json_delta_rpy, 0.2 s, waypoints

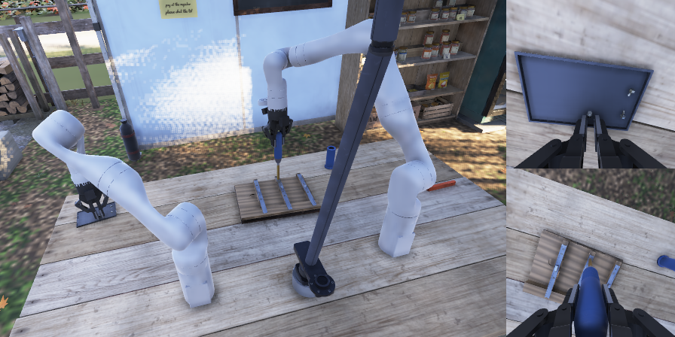R 499 -61 990, 0 -1 -100, 30 -95 1, 32. L 507 683 790, -21 -7 -97, 30 -95 0, 10. Camera -545 268 1596, 81 -17 -56, -24 -97 -5

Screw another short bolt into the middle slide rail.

{"right": {"position": {"x": -0.1, "y": 0.0, "z": -0.5}, "rotation": {"roll": 0.1, "pitch": 0.1, "yaw": -0.1}, "grip": 0.26}, "left": {"position": {"x": -0.1, "y": 0.9, "z": -1.0}, "rotation": {"roll": 0.1, "pitch": 0.0, "yaw": 0.0}}}
